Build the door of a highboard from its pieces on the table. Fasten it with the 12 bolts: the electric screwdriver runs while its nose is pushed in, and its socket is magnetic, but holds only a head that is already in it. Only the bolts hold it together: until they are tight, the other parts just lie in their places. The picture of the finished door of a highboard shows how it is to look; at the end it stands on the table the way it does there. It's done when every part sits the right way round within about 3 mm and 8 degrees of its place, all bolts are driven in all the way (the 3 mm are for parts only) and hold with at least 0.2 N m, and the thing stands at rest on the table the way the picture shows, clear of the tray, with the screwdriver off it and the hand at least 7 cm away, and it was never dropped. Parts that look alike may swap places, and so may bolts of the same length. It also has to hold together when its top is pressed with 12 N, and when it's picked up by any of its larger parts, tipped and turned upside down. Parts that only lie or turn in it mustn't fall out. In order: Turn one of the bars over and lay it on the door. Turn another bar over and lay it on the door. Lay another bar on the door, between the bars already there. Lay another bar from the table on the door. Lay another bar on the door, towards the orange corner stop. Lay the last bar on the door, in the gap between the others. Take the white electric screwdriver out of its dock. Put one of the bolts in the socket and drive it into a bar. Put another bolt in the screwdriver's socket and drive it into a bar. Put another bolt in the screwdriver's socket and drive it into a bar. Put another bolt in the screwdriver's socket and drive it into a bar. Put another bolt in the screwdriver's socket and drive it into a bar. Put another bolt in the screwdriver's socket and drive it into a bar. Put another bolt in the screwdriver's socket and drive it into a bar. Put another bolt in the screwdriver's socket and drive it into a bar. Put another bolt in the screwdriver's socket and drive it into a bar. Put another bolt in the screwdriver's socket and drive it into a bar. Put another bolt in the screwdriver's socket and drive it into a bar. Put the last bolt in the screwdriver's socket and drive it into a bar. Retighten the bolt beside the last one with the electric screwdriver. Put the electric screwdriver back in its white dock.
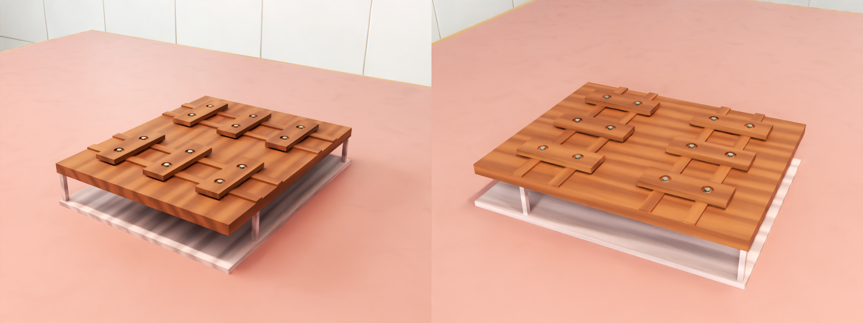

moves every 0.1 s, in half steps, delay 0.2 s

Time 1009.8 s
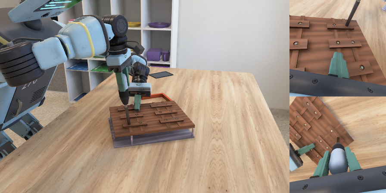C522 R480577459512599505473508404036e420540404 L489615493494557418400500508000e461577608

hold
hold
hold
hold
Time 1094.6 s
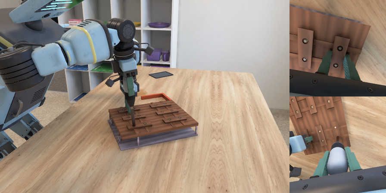C522 R485579455509599512531509405036e420542403 L481617496500600498468502595029e471552573

hold
R502500498
hold
hold
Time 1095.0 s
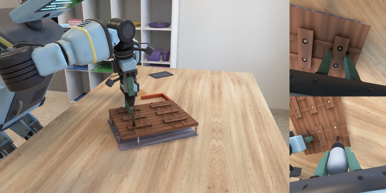C522 R485579455509599512531509405036e420542403 L481617496500600498468502595029e471552573

R500500500500500500500
hold
hold
R502500500
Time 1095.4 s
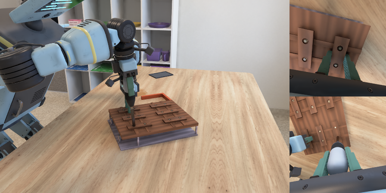C522 R485579455509599513532509406036e419542403 L481617496500600498468502595029e471552573

hold
hold
hold
hold
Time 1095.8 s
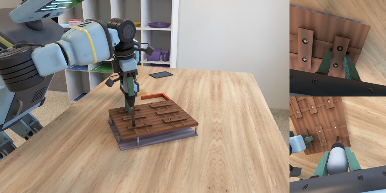C522 R485579455509599513532509406036e420542403 L481617496500600498468502595029e471552573

hold
hold
hold
hold
